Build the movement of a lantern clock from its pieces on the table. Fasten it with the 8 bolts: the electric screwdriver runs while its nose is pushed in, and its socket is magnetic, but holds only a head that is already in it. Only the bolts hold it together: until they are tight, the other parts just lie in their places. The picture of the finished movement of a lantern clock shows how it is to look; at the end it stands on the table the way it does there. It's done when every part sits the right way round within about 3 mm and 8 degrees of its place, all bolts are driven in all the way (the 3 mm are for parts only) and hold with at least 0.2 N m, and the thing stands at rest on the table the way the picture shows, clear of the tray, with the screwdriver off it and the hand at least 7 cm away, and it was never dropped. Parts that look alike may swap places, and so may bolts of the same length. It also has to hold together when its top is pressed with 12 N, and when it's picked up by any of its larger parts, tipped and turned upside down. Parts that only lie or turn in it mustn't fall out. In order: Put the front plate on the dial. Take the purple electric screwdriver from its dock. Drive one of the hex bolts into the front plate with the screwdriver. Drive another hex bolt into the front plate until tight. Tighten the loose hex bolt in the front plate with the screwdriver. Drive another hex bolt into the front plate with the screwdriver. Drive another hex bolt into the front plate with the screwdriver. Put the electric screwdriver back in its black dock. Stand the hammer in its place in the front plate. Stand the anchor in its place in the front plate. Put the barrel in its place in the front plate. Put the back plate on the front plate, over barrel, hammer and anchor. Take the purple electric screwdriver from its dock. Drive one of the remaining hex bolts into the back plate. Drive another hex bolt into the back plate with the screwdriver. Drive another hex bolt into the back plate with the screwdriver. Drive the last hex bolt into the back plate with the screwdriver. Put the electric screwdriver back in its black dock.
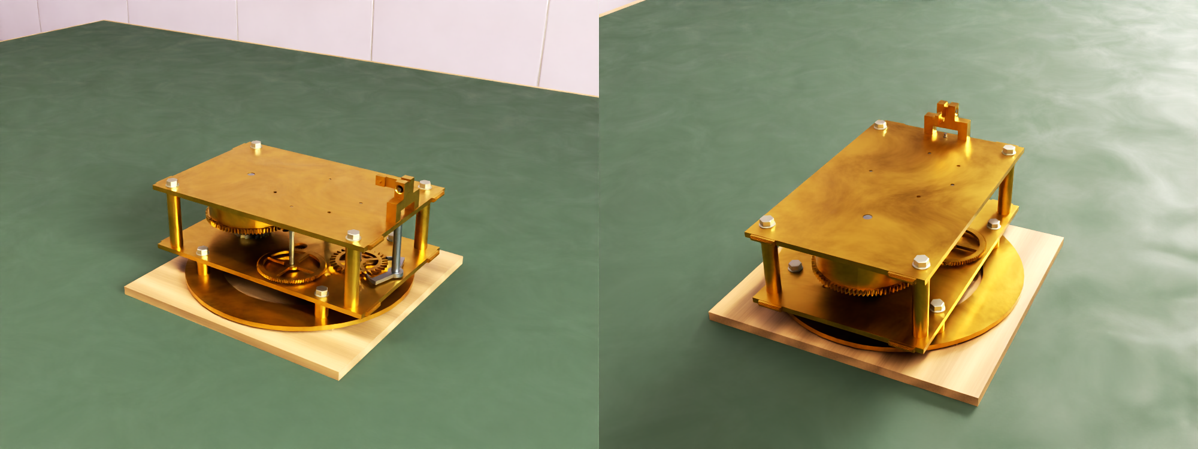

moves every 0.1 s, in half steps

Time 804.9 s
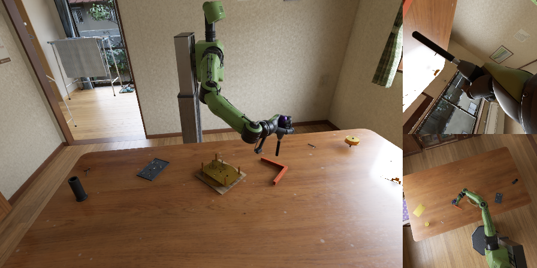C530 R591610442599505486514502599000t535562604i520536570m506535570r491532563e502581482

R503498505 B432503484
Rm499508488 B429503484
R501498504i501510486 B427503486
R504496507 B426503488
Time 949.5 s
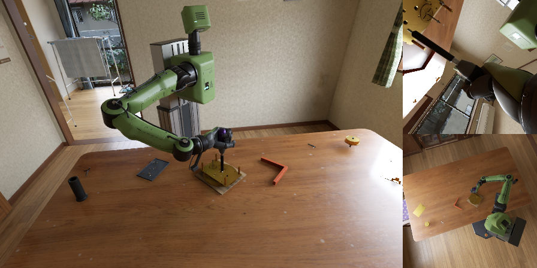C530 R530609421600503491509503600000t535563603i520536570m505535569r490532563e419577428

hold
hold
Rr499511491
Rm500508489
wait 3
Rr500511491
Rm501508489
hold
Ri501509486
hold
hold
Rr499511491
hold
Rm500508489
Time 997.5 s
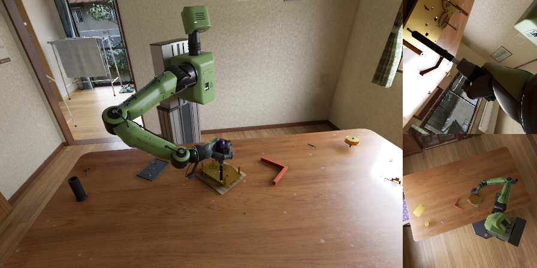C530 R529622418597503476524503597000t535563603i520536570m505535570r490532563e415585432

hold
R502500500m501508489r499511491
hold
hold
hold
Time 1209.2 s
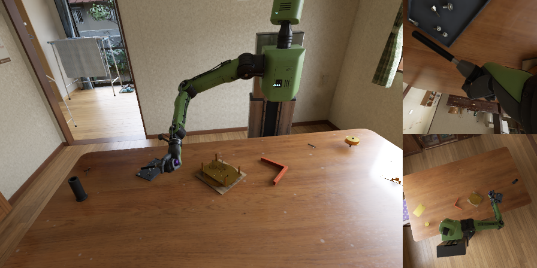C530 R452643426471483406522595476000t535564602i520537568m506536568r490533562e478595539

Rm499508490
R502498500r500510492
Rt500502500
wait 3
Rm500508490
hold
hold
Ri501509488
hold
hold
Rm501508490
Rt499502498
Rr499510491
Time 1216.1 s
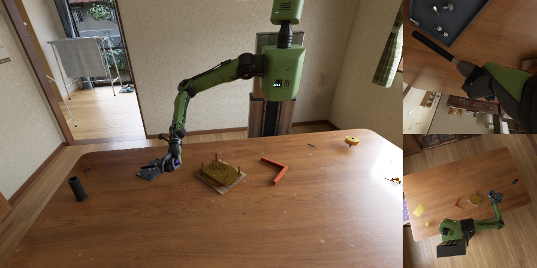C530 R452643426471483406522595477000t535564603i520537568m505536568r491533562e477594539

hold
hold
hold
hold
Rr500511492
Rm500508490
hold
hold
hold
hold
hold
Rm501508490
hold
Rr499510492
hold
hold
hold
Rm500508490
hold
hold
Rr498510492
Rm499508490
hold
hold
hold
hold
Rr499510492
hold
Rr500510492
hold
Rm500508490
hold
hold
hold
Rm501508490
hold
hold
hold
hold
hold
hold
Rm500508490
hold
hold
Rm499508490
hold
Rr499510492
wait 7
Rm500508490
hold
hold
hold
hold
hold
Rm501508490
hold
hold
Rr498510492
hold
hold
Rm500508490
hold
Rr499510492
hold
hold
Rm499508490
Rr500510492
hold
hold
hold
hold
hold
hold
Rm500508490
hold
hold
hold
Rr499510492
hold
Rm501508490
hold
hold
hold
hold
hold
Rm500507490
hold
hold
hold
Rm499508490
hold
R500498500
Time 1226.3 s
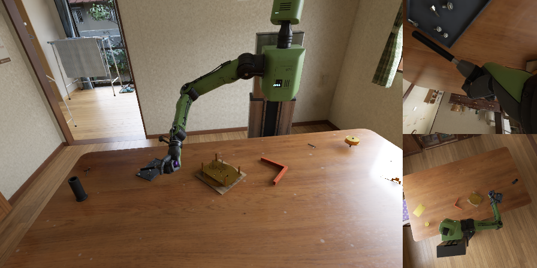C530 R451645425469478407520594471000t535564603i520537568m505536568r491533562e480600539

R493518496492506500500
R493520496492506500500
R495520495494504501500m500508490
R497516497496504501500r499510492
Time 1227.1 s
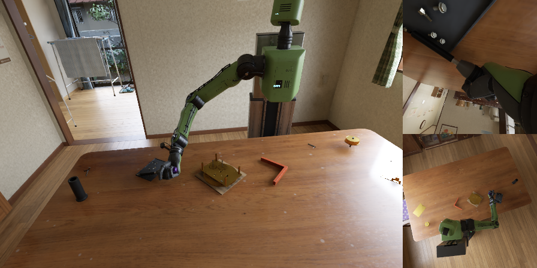C530 R449650424465471411517592464000t535564603i520537568m506536568r491533562e487613538

R494500500
R492498500
R492496502t499504498
R495496503498500499500
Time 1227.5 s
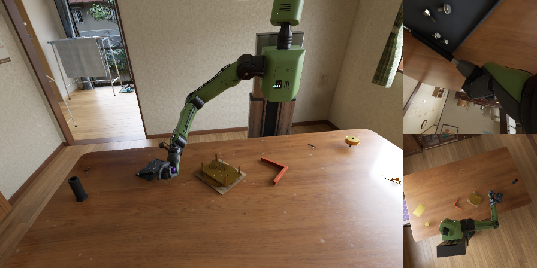C530 R447650424465471411517592464000t535564602i520537568m506536568r491533562e486613537

R497498503
R496498501
hold
R496498501t499504497
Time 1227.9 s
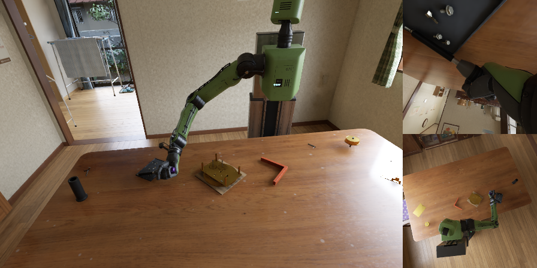C530 R446650424464470412516591462000t535564602i520537568m506536568r491533562e487613537

R496498501
R494498501t499505497m500508490
Rr499510491
hold
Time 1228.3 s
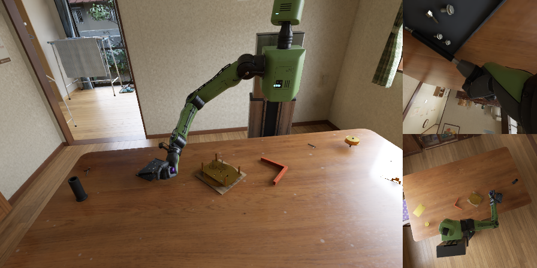C530 R446650424464470412517591463000t535565602i520537568m506536568r491533562e487613537

hold
Rt498505497
hold
Rm499508490
hold
hold
Rt499505496
hold
hold
Rm500508490
Ri502509488
Rm501508490
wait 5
Rt499501500
hold
hold
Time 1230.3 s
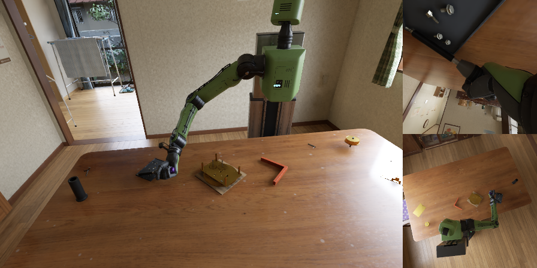C530 R446650424463471412517591463000t535564603i520537568m506536568r491533562e487613537

Rt500501499
hold
Rt499502499
Rt499503499
hold
Rt499503498m500508490
hold
Rt498504498
hold
Rt498504498
Rt499503498
Rt500502499m499508490
Rt500501499
hold
hold
Rt499503498
Rm500508490
hold
hold
Rt498504498
Ri501509488
Rm501508490
hold
Rt499504497
hold
hold
Rt499504497
hold
Rt499505497
Rm500508490
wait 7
R495498503
R489496505
hold
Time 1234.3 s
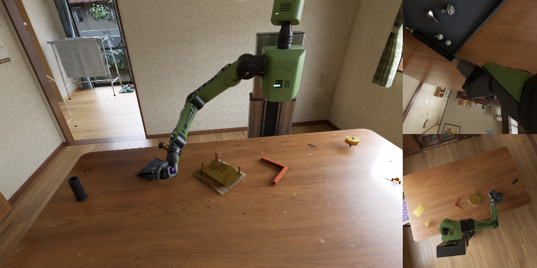C530 R445650424463470412517591462000t534565602i520538568m506536568r491533562e487613536

R493496504m499508490
hold
hold
R505498503
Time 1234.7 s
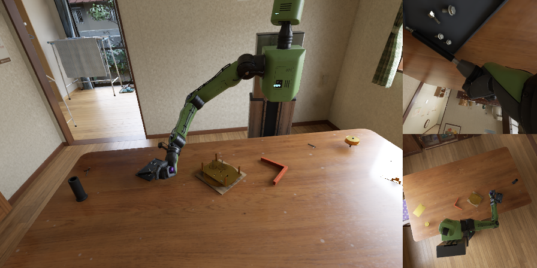C530 R445649424463471412517591462000t534565602i520538568m505536568r491533562e486612536

R511500501
R511500501t498505498m500508490
hold
R501496504
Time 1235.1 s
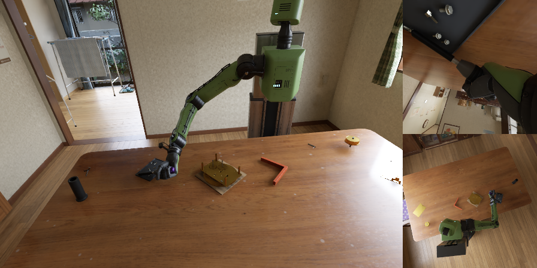C530 R446650424464471412517591463000t534565603i520538568m505536568r491533562e487613537

R495496503
R495496503t499506496
hold
Rm501508490
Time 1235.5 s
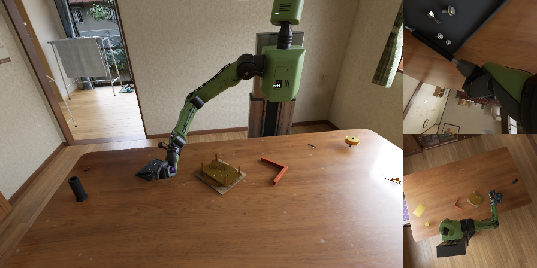C530 R445649424464471412517591463000t535565603i520538568m506536568r491533562e486612537

hold
Rt499506495
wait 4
Rt498505496
Rm500508490
Rt498505497
hold
Ri502508488
hold
Rm499508490
Rt499502499
Rt500501500
Rt500501500
Rt500501499
hold
Rm500508490
Rt499502499
Rt498503499
hold
Rt498503498i501509488
Rt499502498
Rt499502499
hold
Rm501508490
hold
Rt499503498
hold
Rt499504498
Rt499504498
Rm500508490
Rt499504497
hold
hold
Rt499504497
Rm499508490
hold
Rt499505497
hold
hold
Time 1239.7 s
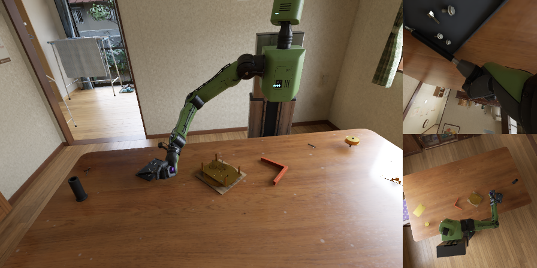C530 R445649424464471412517591463000t534565602i520538568m506536568r491533562e486612537

hold
Rm500508490
Rt498505498
hold
hold
hold
Rt498505496
hold
Rm501508490
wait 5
R496498501500500500500m500508490
R489498499498502500500
R489498499t499505496
R492500502500500502500
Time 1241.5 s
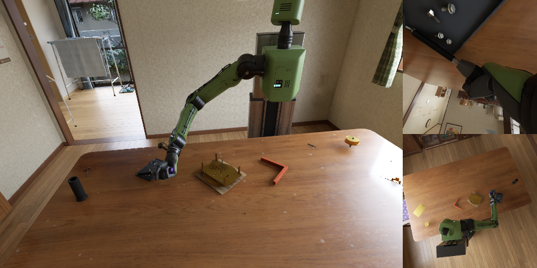C530 R444649423462470413516591462000t534565601i520538568m506536568r491533562e487613536

R495500503
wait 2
Rt499505497m499508490
R501500504
R507500504t498505498
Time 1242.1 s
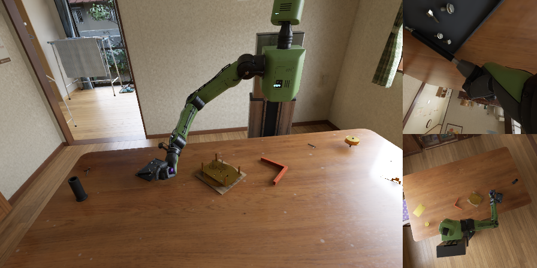C530 R444650423461470413516591462000t535566601i520538568m505536568r491533562e487613536

R509500504
R507498502500496500500
R502496501
R497498503m500508490
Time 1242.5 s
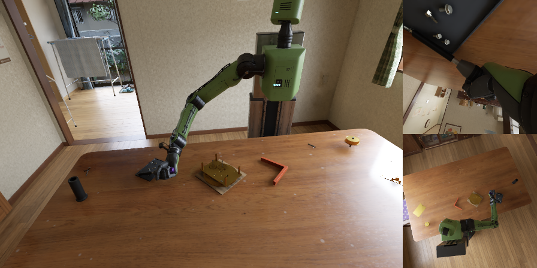C530 R445650424462470412516591462000t534565602i520538568m505536568r491533562e487613536

R494498501
R496496501
Rt499505496
hold
hold
Rm501508490
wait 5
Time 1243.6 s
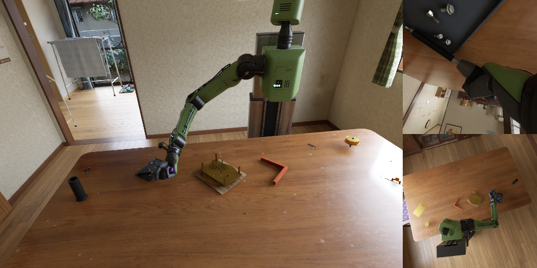C530 R445649423462471412516591462000t535565602i520538568m506536568r491533562e487613536

hold
Rm500508490
Rt498505497
hold
hold
hold
Ri501508488
hold
Rm499508490
hold
hold
hold
hold
hold
Rm500508490
hold
hold
hold
hold
Rm501508490
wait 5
Ri502508488
hold
Rm500508490
Rt499503498
Rt500501499
hold
Rt500501500
hold
Rt499502499m499508490
hold
hold
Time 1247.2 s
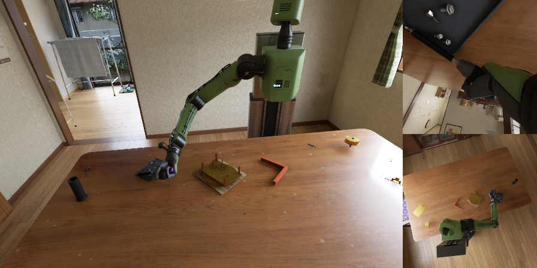C530 R445650423462471412517591462000t535564602i520537568m505536568r491533562e487613536

Rt498503498
Ri501508488
hold
Rt498503498m500508490
Rt498504498
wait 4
Rm501508490
Rt499505497
Rr500511492
R499498502
R495498503
R492498502499498502500t499505497
Rm500508490
R495500503r499510491
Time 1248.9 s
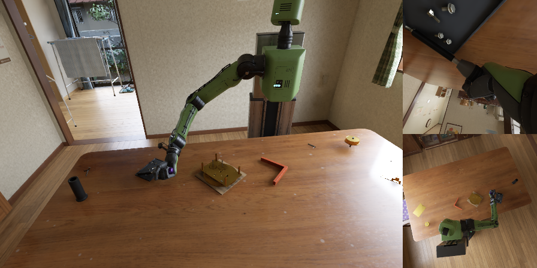C530 R444649423461470413516591462000t535565602i520538568m506536568r491534563e487614536

hold
Rt498505496
Rr499510491
hold
Rm499508490
R501498504
R507498504500496500500
R511498503502496500500r499510491
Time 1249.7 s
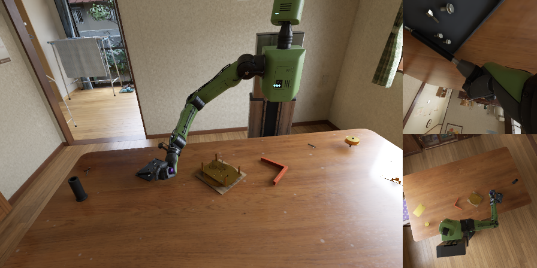C530 R444650423461470413516591462000t534565601i520538568m505536568r491533562e487613536

hold
R503498503t499504498i501508487
R497498503t500501500
R495496503498498500500m500508490
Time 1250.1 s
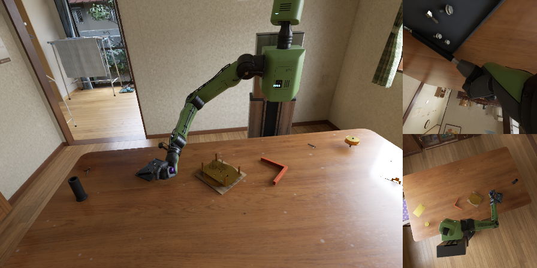C530 R445650424462471412517591462000t535565602i520537568m505536568r491533562e487613536

hold
hold
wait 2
R500498502500498502500t499503498m501508490
hold
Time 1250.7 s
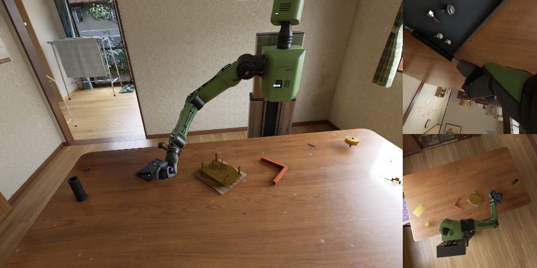C530 R445649424462470412516591462000t535564603i520537568m506536568r491533562e487613536

hold
hold
Rt498504498
hold
hold
Ri501508488
Rt499504497
Rm500508490
Rt499505497
hold
hold
hold
Rm499507490
hold
Rt498505496
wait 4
Rm500508490
hold
hold
hold
Rm501508490
Rt499505498
hold
Ri502509488
hold
hold
Rt499506496
hold
hold
Rt498506496m500507490
hold
hold
Rm499508490
Rt498506495
hold
hold
hold
Ri501508488
Rt498505497
hold
hold
Rm500507490
hold
hold
hold
Rm501508490
Rt498504497
hold
Rt498504498
hold
R494498501
R490498501498500500500
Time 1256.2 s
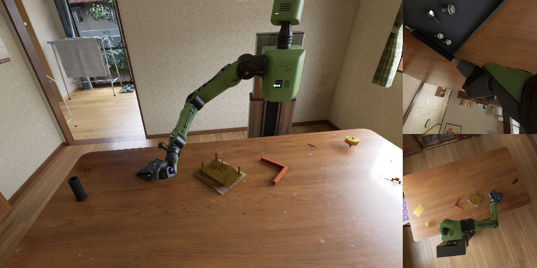C530 R444649423462470413516591462000t534565602i520538568m506536568r491533562e487613536

hold
Rm500507490r498510491
hold
R497498505
hold
Rt499505497r499510491
Rm500508490
hold
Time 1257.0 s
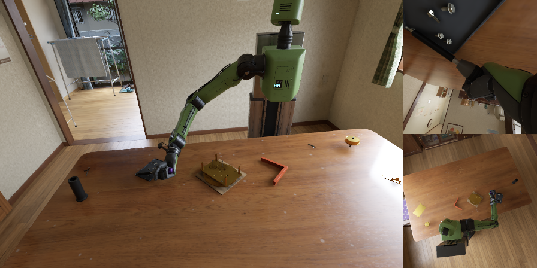C530 R444649423460470413516591461000t534565602i520538568m506536568r490533562e487614535

R505500505r500510491
R511500503502494501500
R509500504t498506496e498494507
Re500498502
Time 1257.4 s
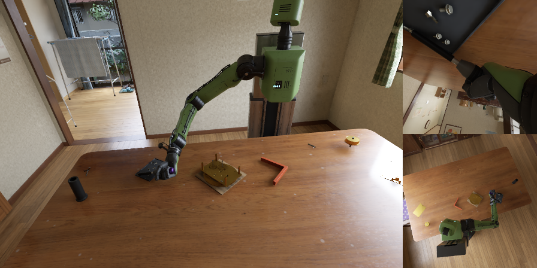C530 R445650423462471412516591463000t534565602i520538568m506536568r491533562e486613536

R499496502e506496499
R495496503
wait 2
Rm499507490
hold
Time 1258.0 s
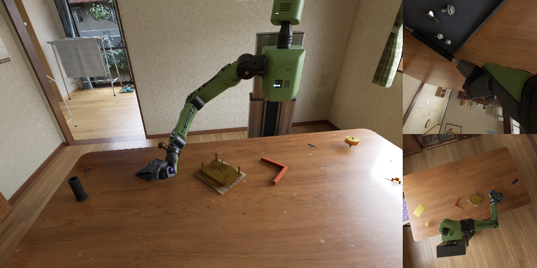C530 R444649424462470412517591462000t535566601i520538568m506536568r491533562e487613536

hold
hold
hold
Rt499505496
Rm500508490
hold
hold
hold
hold
Rm501507490
hold
hold
hold
Rr499510491
Rt498505497
hold
hold
Rm500508490
Rt499505498
hold
hold
hold
hold
Rt498505496
Rm499507490
Rt499505495
hold
hold
hold
hold
Rt499504498
Rm500508490
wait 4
Rm501508490
hold
hold
Rt499504498i502508488
hold
hold
hold
Rr498510491
Rm500507490
Ri501508488
Rt498505497
Rm499508490r499510491
hold
hold
R499498502500498502500
hold
Rr500510491
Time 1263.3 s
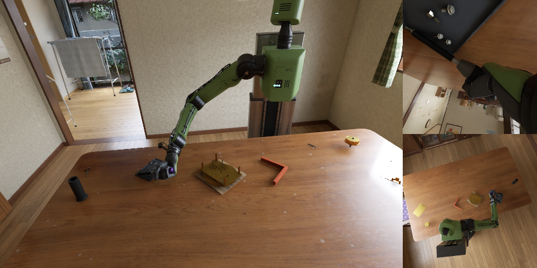C530 R444649424462470413516591462000t535565602i520538568m505536568r491533562e487613536

hold
Rm500507490
hold
Rt499505496
Rm501508490
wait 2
R501498504
R503498505502496500500
R506500507
R508500506502494500500r499510491
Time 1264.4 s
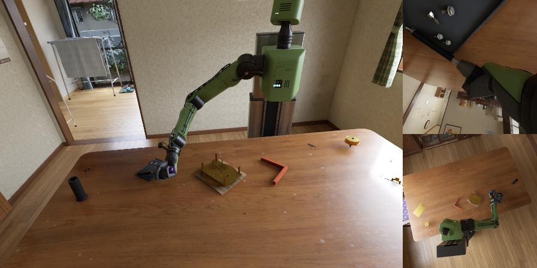C530 R445650424462471412517591463000t535566601i520538568m506536568r491533562e486612537

R512498505t499505498
R513494503502496500500m500508490
R511492501502496500500
R511486501504498499500t499505497
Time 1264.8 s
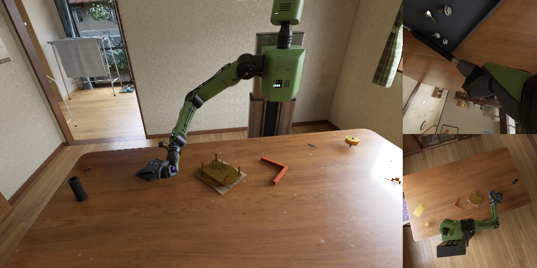C530 R447649424465472411518592464000t535565602i520538568m506536568r491533562e485611538

R511480501506498499500m499507490
R513474503508498498500
R513470503510498499500
R511474501510498499500t498505496
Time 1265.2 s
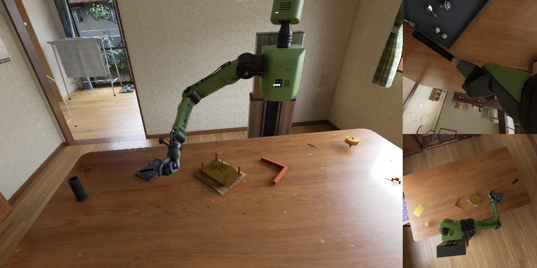C530 R449645425466477409520593469000t535565602i520538568m505536568r491533562e482603539

R508480500508498498500
R504490501506498499500
hold
hold
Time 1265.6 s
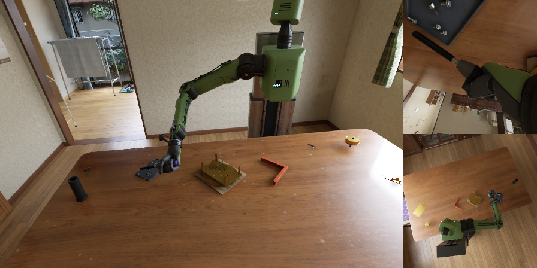C530 R450643424467480408521594473000t535566601i520538568m505536568r491533562e479598539

R502496500r498510492
Rm500508490
hold
Rt499504497
hold
R500498502
Rr499510492
Rm501508490
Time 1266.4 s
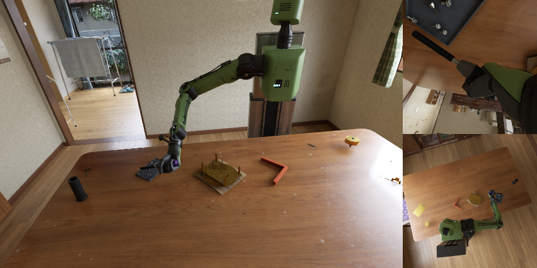C530 R450643424467480408521594473000t535566601i520538568m506536568r490533562e479598539

hold
hold
Rr500510492
Rt499504498
hold
Ri501508488m500508490
Rt499502499
Rt499501499
hold
Rr499510492
Rt498503499m499508490
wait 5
Rt498504497m500508490
Rr498510492
hold
hold
hold
Rt499504497
Rm501508490r499510492
hold
Rt499504498
hold
Rr500510492
hold
Rt499505497
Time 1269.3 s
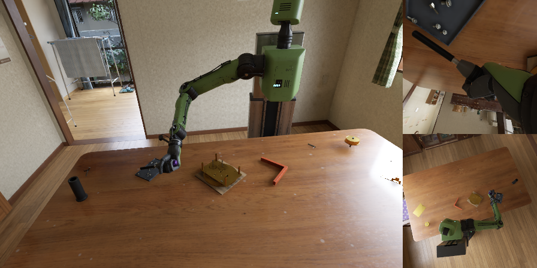C530 R450643424467480408521594473000t534565602i520538568m505536568r490533562e479598539

Rm500508490
hold
hold
hold
hold
Rr499510492
Rt498505497i501508487m499508490
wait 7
Rm500508490
hold
Rr498510492
hold
Rm501508491
hold
hold
hold
Rr499510491
hold
Rm500507490
Rr500510492
Ri502508487
hold
Rt498504497
Rt499501499
Rt500501500
Rt500501500
hold
hold
Rm499508490
Rr499510492
hold
Ri501508488
hold
hold
hold
Rt499502498m500507490
Rr498510492
Rt498503498
hold
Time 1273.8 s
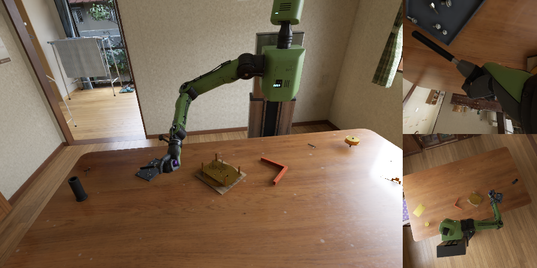C530 R450643424467480408521594473000t535564602i520537568m506536568r490533562e479598539

hold
hold
Rt499503498m501508490
Rt499504498r499510492
hold
hold
Ri501508488r500510492
Rt498504497
hold
hold
Rm500507490
hold
Rt499504498
hold
hold
Rm499507490
Rt498505497r499510492
hold
hold
hold
hold
hold
hold
Rm500508490
hold
hold
Rm501507490
Rt499505496
Rr498510492
hold
hold
hold
hold
Rr499510492
Rm500508490
Rt498505498
hold
hold
Rr500510492
hold
hold
Rt499505496m499507490
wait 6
Rm500507490
Rt498505497
Rr499510491
Ri502508487
hold
Rt498504497m501508490
Rt499501499
hold
Rt500501500
Rt500501500r498510492
Ri501508487
hold
Rm500507490
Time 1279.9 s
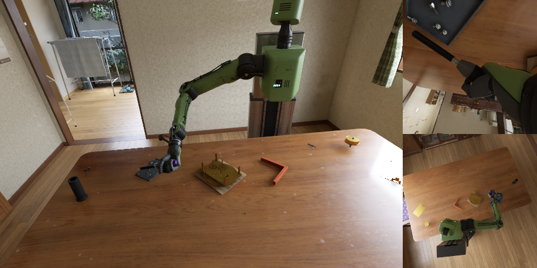C530 R450643424467480408521594473000t535564602i520537568m506536568r490533562e479598539

hold
Rt499502498
Rt498503498r499511492
Rm499508490
hold
Ri501508488
Rt499504498
hold
Rr500510492
Rm500508490
hold
Rt498504497
hold
Rm501508490
hold
Rt499504498
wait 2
Rr499510492
Rt498505497
Rm500508490
R500500500500502500500
R498504500498502500500
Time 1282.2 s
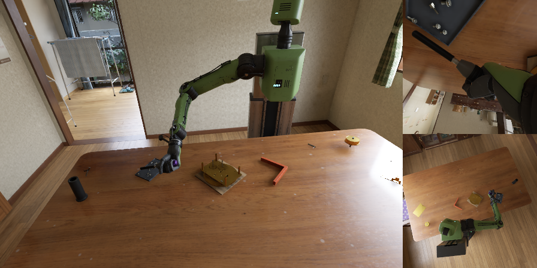C530 R450643424467480408521594472000t534565602i520538568m506536568r491533562e479598539

R494510501496502501500
R492514500495504503500
R493518498495506503500m499508490
R495520497494506501500r498510492
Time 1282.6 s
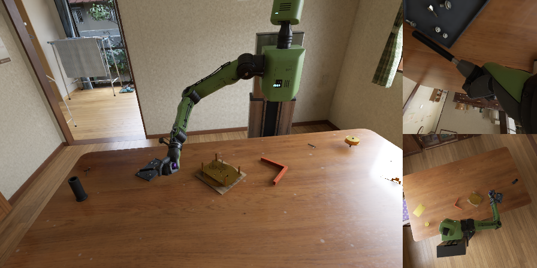C530 R448646424464476410518593468000t534565602i520538568m506536568r491533562e483605538

R494518500496504501500t499505496
R494518500496504501500
R496514499
R500512500498502500500
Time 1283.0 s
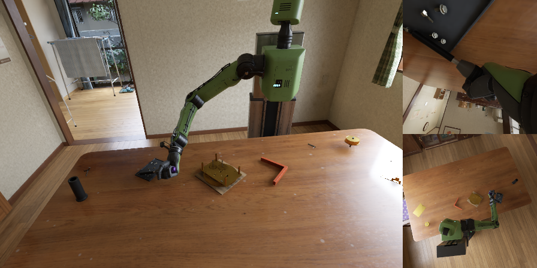C530 R447650424462472412517592464000t535565601i520538568m505536568r490533562e487612537

R500506500
R498504500500500500500m500508490r500510492
R494502501
R492500502500500498500m501508490
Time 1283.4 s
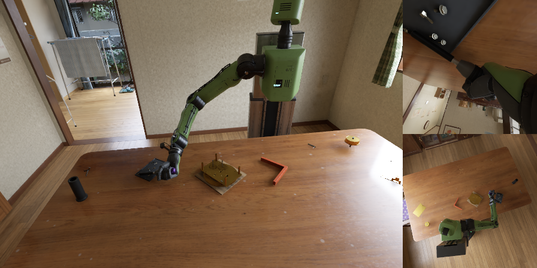C530 R447651424462471412515592463000t535565601i520537568m505536568r491533562e488614537

R492498502t498505498r499510491
R492498502
R494498500
R496498499498500499500e503502497
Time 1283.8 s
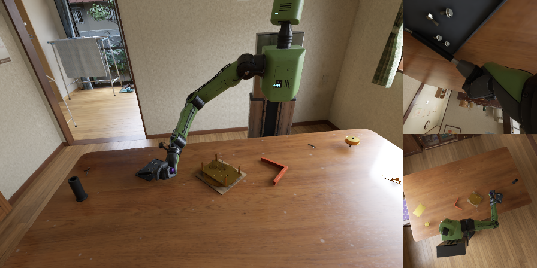C530 R445650424462471412516592463000t534565603i520538568m506536568r491533562e487613536

R496498499
R494500501t499506496
R495502503
R495500503
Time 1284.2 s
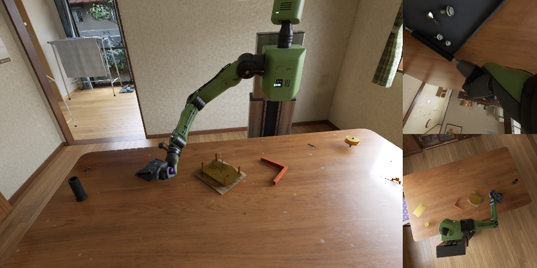C530 R444650424461470413515591462000t535565602i520538568m506536568r491533562e488614536

hold
hold
Rt498506495
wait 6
Ri502508488m500508490
Rt498505497
hold
hold
Rr500510491
hold
hold
hold
hold
hold
Rt499504497
hold
hold
Rt498505498
Ri501508488r499510491
Rm499508490
hold
